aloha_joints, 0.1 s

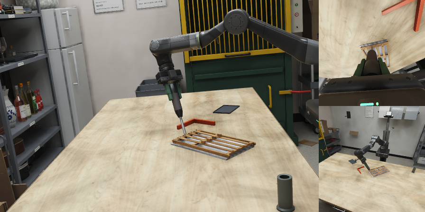R joints 12 71 23 23 102 46, 735 -114 940, -21 43 -88, -84 -54 -7, 36. Torso joints 478. Base. Camera 613 1558 1312, 11 -97 -24, -99 -9 -11
[0.204, 1.246, 0.408, 0.398, 1.783, 0.804, 0.33, 0.478, 0.000, 0.000, 0.000]

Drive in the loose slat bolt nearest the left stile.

[0.210, 1.251, 0.378, 0.408, 1.814, 0.812, 0.24, 0.479, 0.000, 0.000, 0.000]
